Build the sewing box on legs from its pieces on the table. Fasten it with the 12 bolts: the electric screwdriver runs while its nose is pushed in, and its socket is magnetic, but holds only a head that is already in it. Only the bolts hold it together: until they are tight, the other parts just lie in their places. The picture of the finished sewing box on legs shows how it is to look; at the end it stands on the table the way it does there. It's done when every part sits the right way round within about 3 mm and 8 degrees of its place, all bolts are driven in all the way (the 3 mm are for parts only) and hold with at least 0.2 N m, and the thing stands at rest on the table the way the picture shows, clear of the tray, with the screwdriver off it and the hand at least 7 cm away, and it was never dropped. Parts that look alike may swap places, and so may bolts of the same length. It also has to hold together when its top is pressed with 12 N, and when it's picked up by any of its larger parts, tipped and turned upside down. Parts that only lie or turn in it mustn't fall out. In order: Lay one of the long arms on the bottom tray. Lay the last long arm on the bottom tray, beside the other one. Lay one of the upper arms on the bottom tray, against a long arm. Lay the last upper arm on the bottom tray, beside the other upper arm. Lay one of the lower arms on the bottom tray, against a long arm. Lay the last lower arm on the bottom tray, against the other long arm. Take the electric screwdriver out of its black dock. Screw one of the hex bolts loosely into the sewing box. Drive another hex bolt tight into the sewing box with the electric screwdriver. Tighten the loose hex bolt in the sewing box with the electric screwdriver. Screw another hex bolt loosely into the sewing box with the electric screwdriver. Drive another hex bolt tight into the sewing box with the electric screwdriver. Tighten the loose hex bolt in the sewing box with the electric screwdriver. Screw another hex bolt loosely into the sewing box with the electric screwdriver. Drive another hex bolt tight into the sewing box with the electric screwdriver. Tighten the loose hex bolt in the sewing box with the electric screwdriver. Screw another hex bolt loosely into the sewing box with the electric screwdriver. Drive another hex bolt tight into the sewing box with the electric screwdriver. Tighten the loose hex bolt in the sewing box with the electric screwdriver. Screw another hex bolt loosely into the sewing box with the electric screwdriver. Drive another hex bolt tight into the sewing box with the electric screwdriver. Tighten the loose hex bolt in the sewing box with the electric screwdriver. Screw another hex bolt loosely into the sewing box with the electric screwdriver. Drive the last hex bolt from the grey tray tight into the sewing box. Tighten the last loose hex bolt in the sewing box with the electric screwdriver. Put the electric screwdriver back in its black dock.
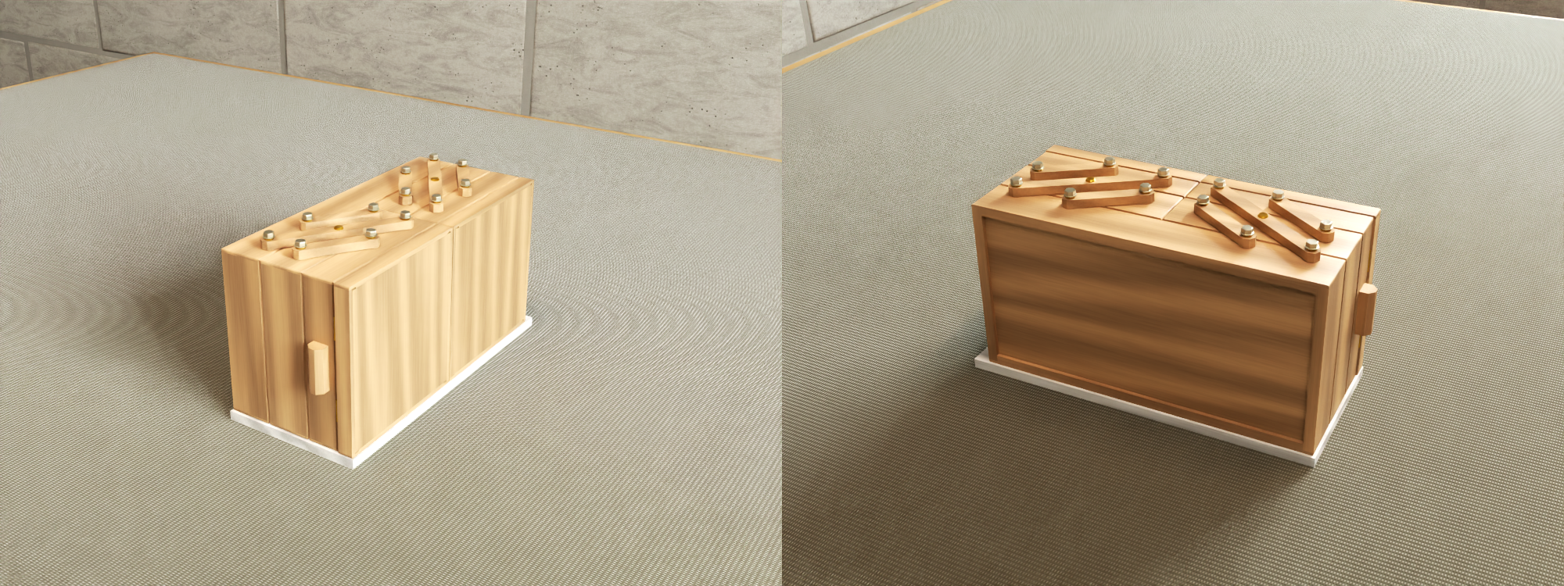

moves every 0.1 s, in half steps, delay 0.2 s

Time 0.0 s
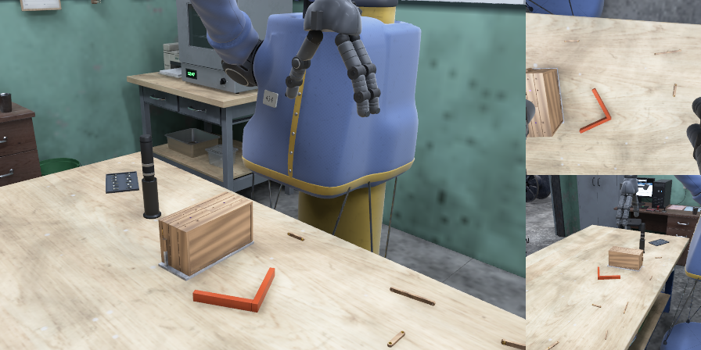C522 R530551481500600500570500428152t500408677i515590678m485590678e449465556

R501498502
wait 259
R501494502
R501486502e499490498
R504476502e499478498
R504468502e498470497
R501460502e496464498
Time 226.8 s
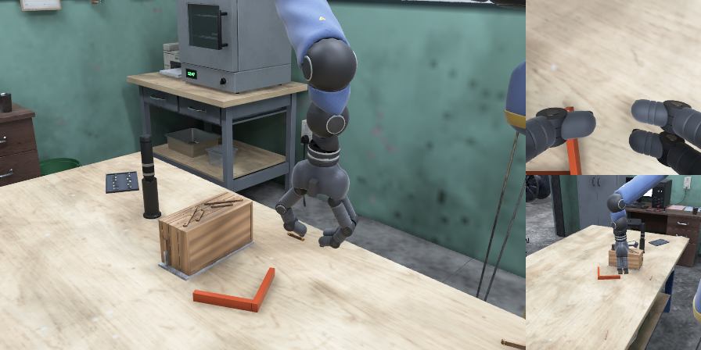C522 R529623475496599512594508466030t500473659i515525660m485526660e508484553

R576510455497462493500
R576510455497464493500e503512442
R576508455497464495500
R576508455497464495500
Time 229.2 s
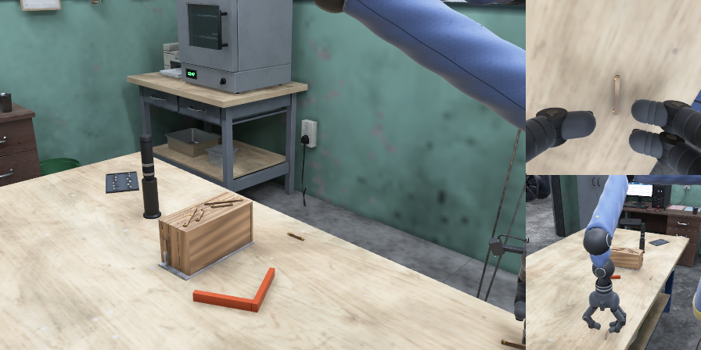C522 R611636423500600500543500590030t500473659i515525660m485526660e532497473

R502498498
hold
hold
hold
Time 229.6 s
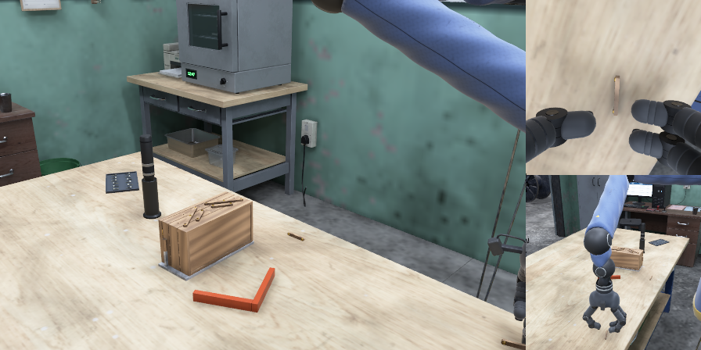C522 R611636423500600499543500590030t500473659i515525660m485526660e532497473

hold
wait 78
R500512508
R499530516500498500500
R498536520
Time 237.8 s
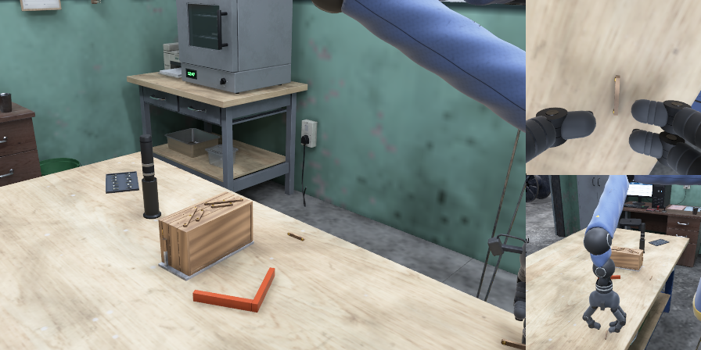C522 R611638424500600500543500590030t500473659i515525660m485526660e532498473

R499530518500498500500
R500524512
R501518504
R504512501
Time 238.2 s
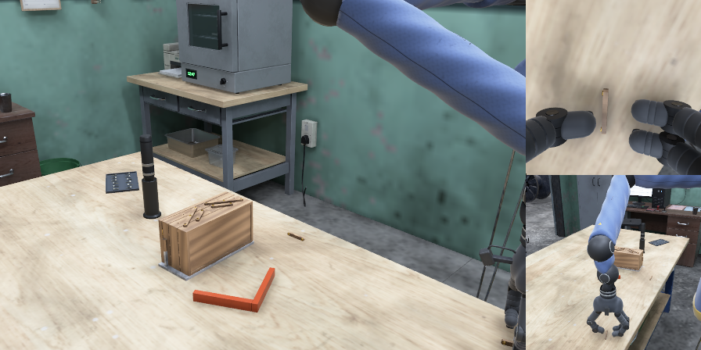C522 R610645427500600500542500591030t500473659i515525660m485526660e531504475

R504510501
R503506505
R503500507
R505496507
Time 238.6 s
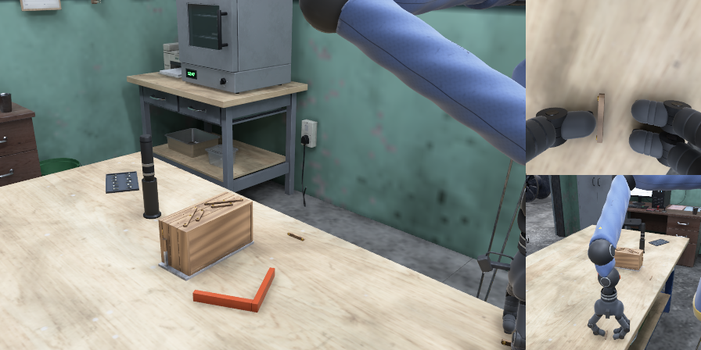C522 R611647428500600500542500591030t500473659i515525660m485526660e531506475

R505496507
R505496507
R507494507
R507494505
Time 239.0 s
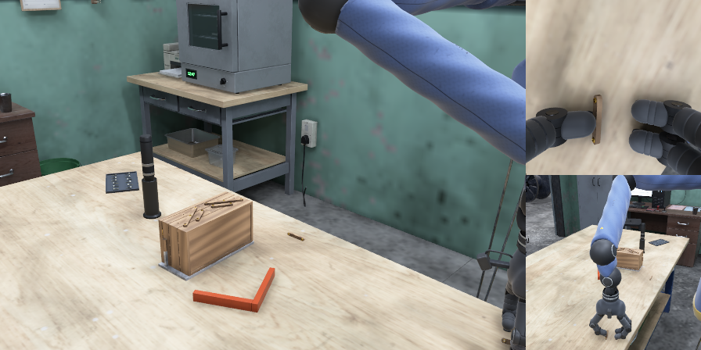C522 R611647430500600499542500591030t500473659i515525660m485526660e530506476

R505496505
R504490503
R502482500
R503474493e501476496
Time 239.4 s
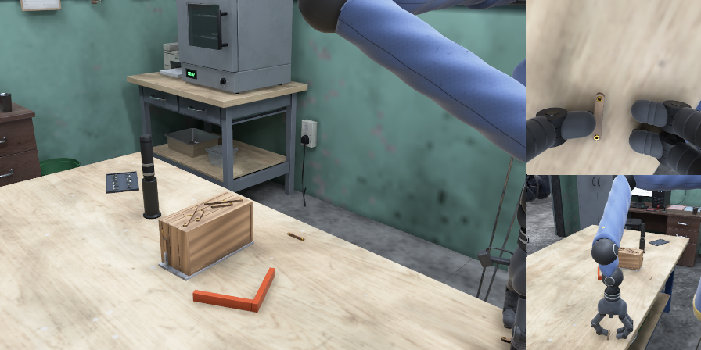C522 R612646431500600499542500591030t500473659i515525660m485526660e530506476

R505466485
R508462479
R510464481
R507478487
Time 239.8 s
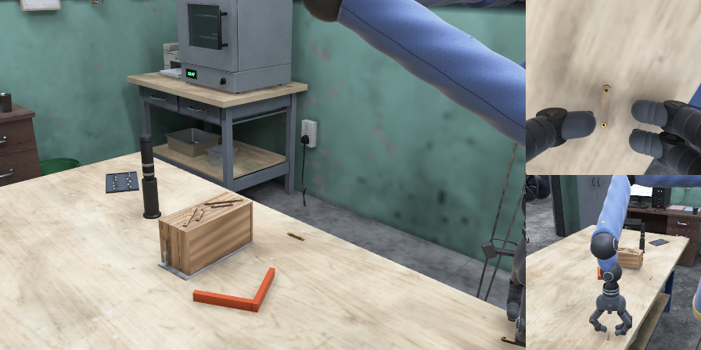C522 R612639428500600499542501591030t500473659i515525660m485526660e531500474

R505490495
hold
hold
R502498498
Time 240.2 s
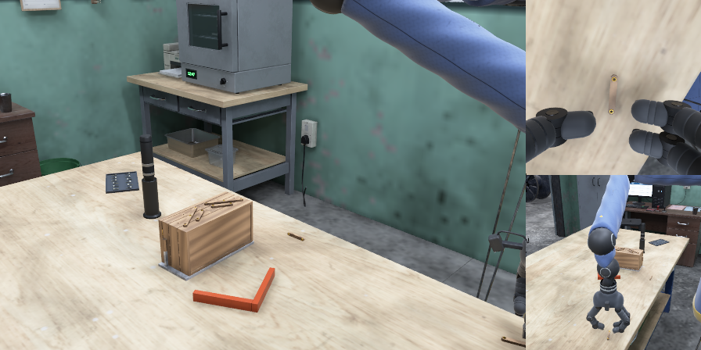C522 R613636426500600499542500591030t500473659i515525660m485526660e532498474

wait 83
R502500500t500504500i500498500m500498500
R498512502502502500500t500507500i500495500m500495500
R491530504504502499500
R489536504505502497500i500495500m500495500
